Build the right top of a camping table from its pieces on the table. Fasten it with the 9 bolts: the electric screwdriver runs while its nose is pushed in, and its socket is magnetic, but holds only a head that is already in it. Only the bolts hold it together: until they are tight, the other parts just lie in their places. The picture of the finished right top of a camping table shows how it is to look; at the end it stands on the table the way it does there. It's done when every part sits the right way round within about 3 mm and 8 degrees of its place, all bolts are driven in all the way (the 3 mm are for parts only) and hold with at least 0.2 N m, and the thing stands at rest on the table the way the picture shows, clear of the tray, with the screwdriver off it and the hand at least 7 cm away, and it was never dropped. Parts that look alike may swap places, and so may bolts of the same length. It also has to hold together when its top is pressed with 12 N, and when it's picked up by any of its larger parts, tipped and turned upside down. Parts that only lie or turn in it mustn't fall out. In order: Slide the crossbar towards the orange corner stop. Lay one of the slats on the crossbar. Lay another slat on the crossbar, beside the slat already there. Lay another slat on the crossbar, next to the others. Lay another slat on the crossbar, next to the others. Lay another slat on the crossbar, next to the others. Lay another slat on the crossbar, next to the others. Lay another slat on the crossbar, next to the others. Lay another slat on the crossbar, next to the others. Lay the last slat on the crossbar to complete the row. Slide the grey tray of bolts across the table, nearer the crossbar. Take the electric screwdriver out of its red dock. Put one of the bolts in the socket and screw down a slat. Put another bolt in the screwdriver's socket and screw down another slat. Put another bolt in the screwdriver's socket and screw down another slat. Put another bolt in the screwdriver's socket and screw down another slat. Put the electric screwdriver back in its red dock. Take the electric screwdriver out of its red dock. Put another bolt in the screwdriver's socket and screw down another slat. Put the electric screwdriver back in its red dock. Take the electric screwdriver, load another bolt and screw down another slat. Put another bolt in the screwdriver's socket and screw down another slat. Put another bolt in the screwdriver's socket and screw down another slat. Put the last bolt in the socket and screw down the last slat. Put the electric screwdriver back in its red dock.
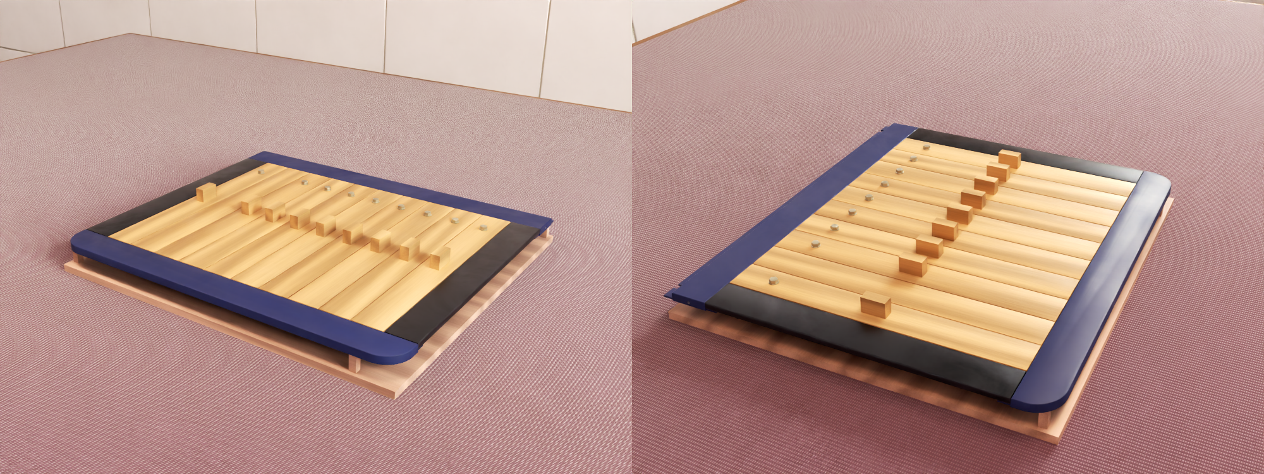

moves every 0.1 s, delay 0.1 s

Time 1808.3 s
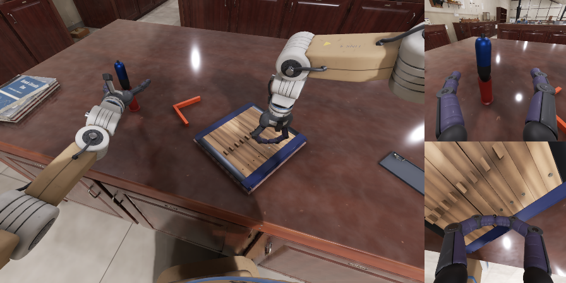C550 R546626352501600502600499498000t500492629i500507629e578536314 L422602400493517598600496508126t500575646i500426647e413590277 E492550

R500489499i500494497
R500492499
hold
hold
Ri500493497
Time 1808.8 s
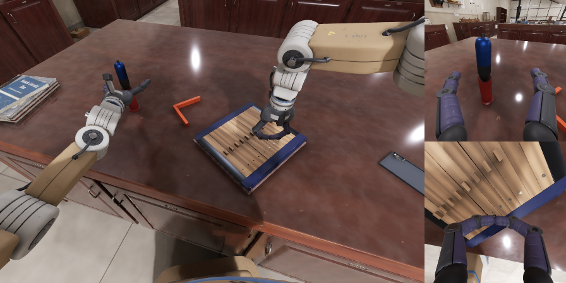C550 R546622352501600501600499499000t500492629i500507629e578534314 L422602400493517598600496508126t500575646i500426647e413590277 E492550

hold
hold
Rt500504498i500493496
hold
hold
hold
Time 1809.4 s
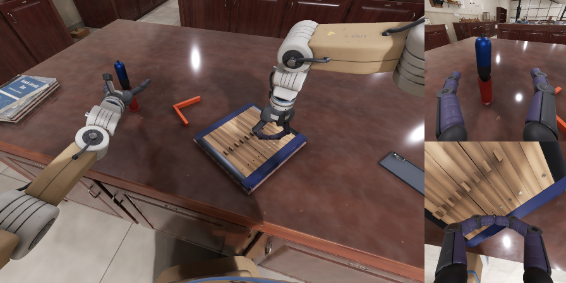C550 R546622352501600501600499499000t500492629i500506629e578534314 L422602400493517598600496508126t500575646i500426647e413590277 E492550

Rt500505498
hold
hold
hold
Rt500505497
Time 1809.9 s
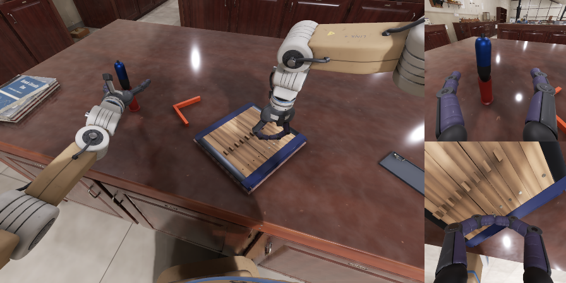C550 R546622352501600501600499499000t500492630i500506629e578534314 L422602400493517598600496508126t500575646i500426647e413590277 E492550

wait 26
Rt500505496
hold
hold
hold
Rt500505497
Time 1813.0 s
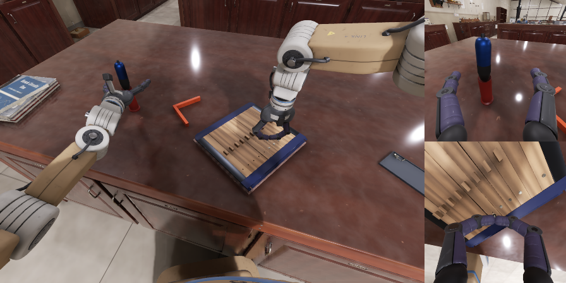C550 R546622352501600501600499499000t500492630i500506629e578534314 L422602400493517598600496508126t500575646i500426647e413590277 E492550

hold
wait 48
Rt500504498
hold
hold
Rt500505497i500492495
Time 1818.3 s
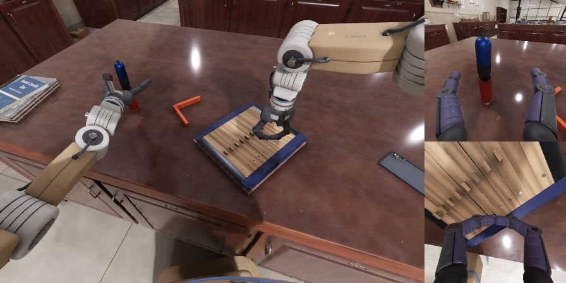C550 R546622352501600501600499499000t500492630i500506629e578534314 L422602400493517598600496508126t500575646i500426647e413590277 E492550

hold
R502498498501501500500
R505498497
R509498496500502500500
R513499495500503500500
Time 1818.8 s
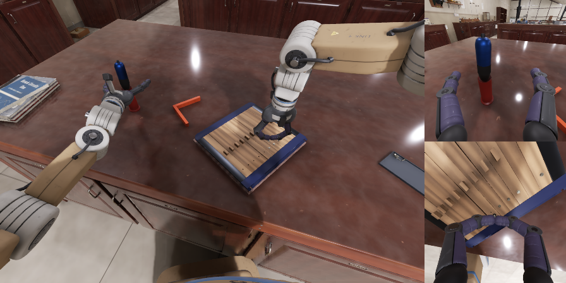C550 R548622352501600502600499497000t500492630i500506629e580533313 L422602400493517598600496508126t500575646i500426647e413590277 E492550

R519499494501504500500
R524498493502506500500
R530498492502507500500e524493492
R535498492502508500500
R538499491501509499500
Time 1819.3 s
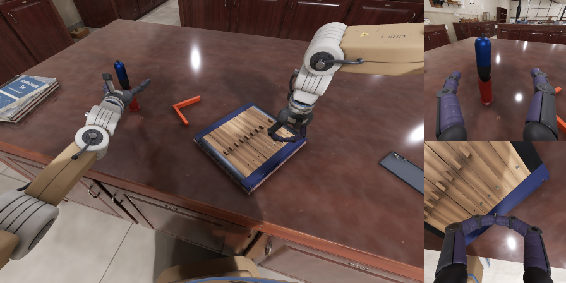C550 R561621349501600505599499486000t500492630i500505629e594531309 L422602400493517598600496508126t500575646i500426647e413590277 E492550

R539499490501509499500
R538499490502509499500t500504498i500495498
R536499491502508500500
R486498502499497500500
R471498505t500504498i500494497
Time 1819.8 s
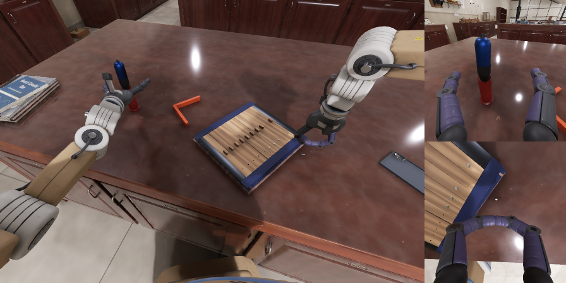C550 R578621345503600506596499473000t500494629i500504629e606531303 L422602400493517598600496508126t500575646i500426647e413590277 E492550

hold
hold
hold
hold
hold
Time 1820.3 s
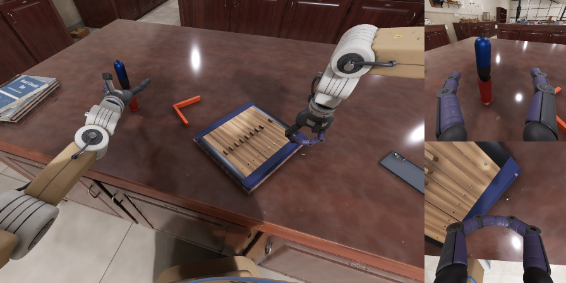C550 R570621347502600505598499479000t500494629i500504629e600531306 L422602400493517598600496508126t500575646i500426647e413590277 E492550

hold
hold
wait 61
R500499499500501500500
R501499499500505500500t500499499i500499498
R502499499500512500500t500492501i500508501
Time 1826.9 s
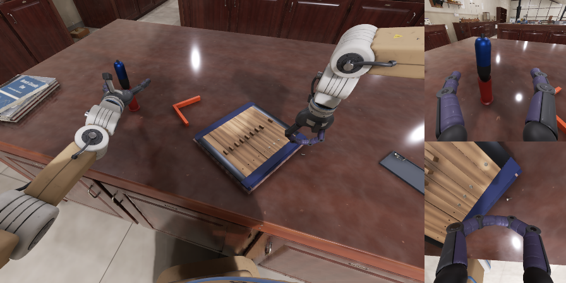C550 R570621347503600505597499478000t500494629i500504629e601531306 L422602400493517598600496508126t500575646i500426647e413590277 E492550

R504500499499523501500t500488502i500513502
R505502500498533502500t500490501i500512502
R506503500498540502500t500494500e497504502
R507503500499545501500
R508503500500546500500
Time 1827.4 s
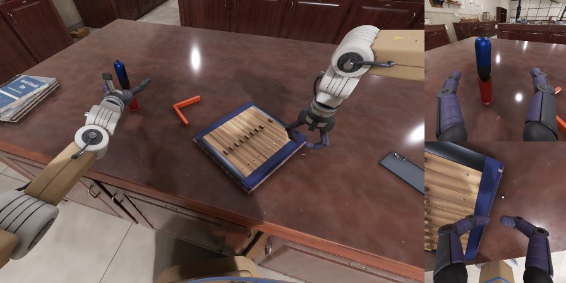C550 R572623347502600502578500437018t500482630i500516631e601534306 L422602400493517598600496508126t500575646i500426647e413590277 E492550

R508504500500546500500i500501500e500507501
R508503501500546500500e498501501 Le501501502
R507502501500546500500
R507502500500545500500
R507502500500542500500
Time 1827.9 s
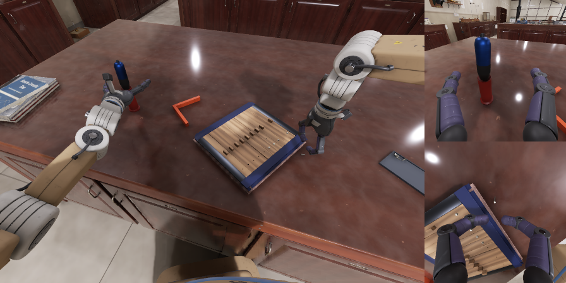C550 R576625348502600499506499400020t500481630i500518631e602535306 L422602400493517598600496508126t500575646i500426647e413590277 E492550

R506506500500538500500e498503501
R504508500500531500500 Le501498502
R503511499500521500500
R501513499501513500500
R502518498
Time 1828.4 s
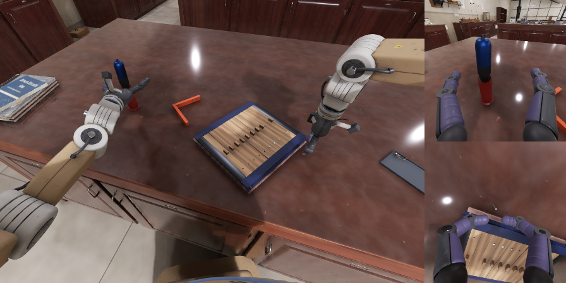C550 R579629349501600499447499415020t500481630i500518631e602537306 L422601400493517598600496508126t500575646i500426647e413590277 E492550

R500513499
R499509498500500500500
R499505499
hold
hold
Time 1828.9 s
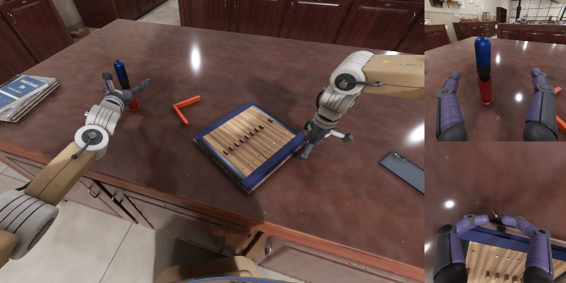C550 R579636349501600499443499418020t500481630i500518631e602541307 L422602400493517598600496508126t500575646i500426647e413590277 E492550

hold
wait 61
R499499498
R499501499
R499502499
R499503499
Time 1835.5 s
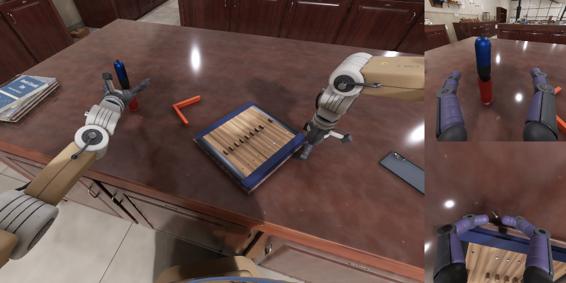C550 R579637349501600499443499418020t500481630i500518631e601542307 L422602400493517598600496508126t500575646i500426647e413590277 E492550

R499503499501499500500
R499503499
R499503499
R499502499
R500501499
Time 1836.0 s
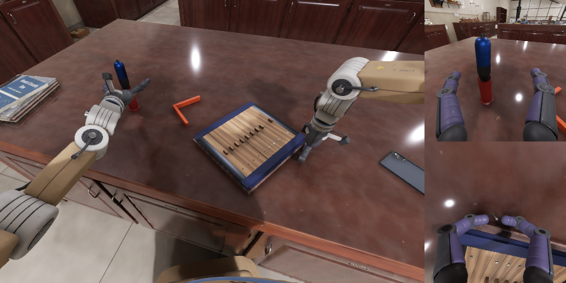C550 R579639349501600499444500417020t500481630i500518631e601543307 L422602400493517598600496508126t500575646i500426647e413590277 E492550

hold
R499500498
R499500498
hold
R500500499
R500501499
R499498499
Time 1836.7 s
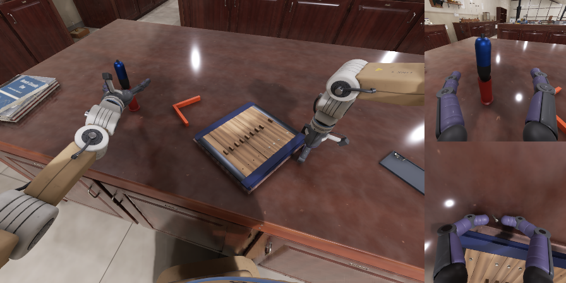C550 R579640349501600499444500417020t500481630i500518630e601544307 L422602400493517598600496508126t500575646i500426647e413590277 E492550

hold
hold
R500499498
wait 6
Ri500501501
hold
Rt500501500i500499500
Rt500503499i500496499
Rt500505498i500493497
R500499499i500493497
